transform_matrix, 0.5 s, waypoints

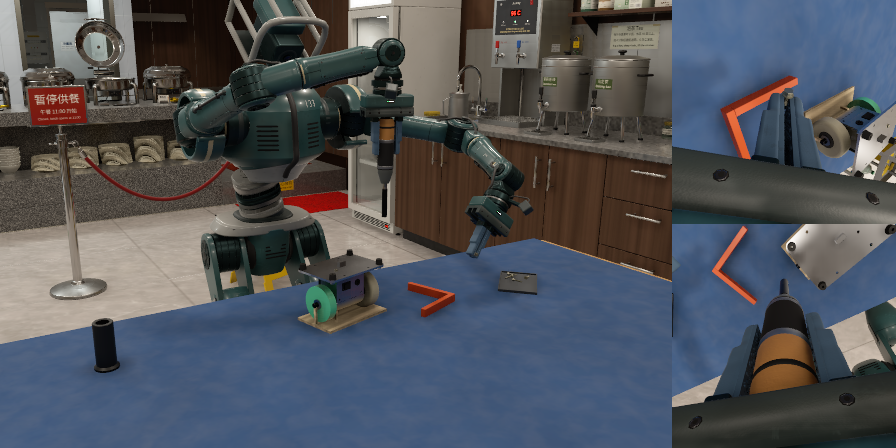R 432 90 379, 0 -1 -100, -26 -97 1, 37. L 537 269 138, 18 -63 -75, -11 -77 62, 3. Base. Camera 1632 -723 590, -84 48 -26, 50 87 -1
right matrix: 0.966 -0.259 -0.003 0.432 -0.259 -0.966 -0.006 0.090 -0.001 0.007 -1.000 0.379; gripper: 0.037
left matrix: 0.977 -0.106 0.182 0.537 0.034 -0.774 -0.633 0.269 0.208 0.625 -0.752 0.138; gripper: 0.003
base: 0.000 0.000 0.000

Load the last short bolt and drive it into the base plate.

right matrix: 0.966 -0.259 0.000 0.430 -0.259 -0.966 -0.004 0.105 0.001 0.004 -1.000 0.373; gripper: 0.031
left matrix: 0.747 -0.625 0.226 0.504 -0.210 -0.545 -0.811 0.192 0.630 0.559 -0.539 0.167
